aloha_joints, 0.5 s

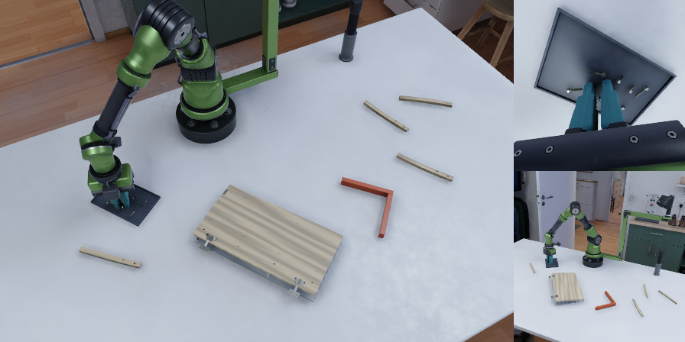R joints 26 32 -40 123 24 43 -86, 167 -301 15, 0 0 -100, 28 96 0, 11. Camera 854 -260 967, -53 26 -81, 45 90 0
[0.456, 0.558, -0.705, 2.147, 0.414, 0.745, -1.503, 0.12]

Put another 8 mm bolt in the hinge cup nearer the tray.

[0.457, 0.564, -0.704, 2.148, 0.414, 0.744, -1.502, 0.00]
